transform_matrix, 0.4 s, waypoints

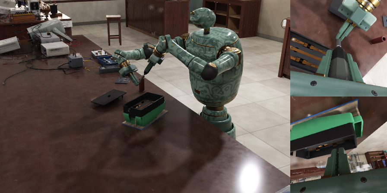R 598 -16 179, -29 63 -72, -91 -42 0, 4. L 558 67 293, 25 -52 -82, -72 -66 20, 29. Base. Camera 1333 1692 843, -39 -84 -37, -91 42 -1
right matrix: 0.307 -0.905 -0.293 0.598 -0.652 -0.424 0.628 -0.016 -0.694 -0.001 -0.720 0.179; gripper: 0.004
left matrix: 0.643 -0.725 0.246 0.558 -0.545 -0.660 -0.517 0.067 0.537 0.199 -0.820 0.293; gripper: 0.029
base: 0.000 0.000 0.000

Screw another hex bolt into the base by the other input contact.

right matrix: 0.307 -0.906 -0.293 0.598 -0.652 -0.424 0.628 -0.015 -0.693 -0.002 -0.721 0.178; gripper: 0.016
left matrix: 0.643 -0.725 0.245 0.558 -0.544 -0.659 -0.520 0.067 0.539 0.201 -0.818 0.293; gripper: 0.019
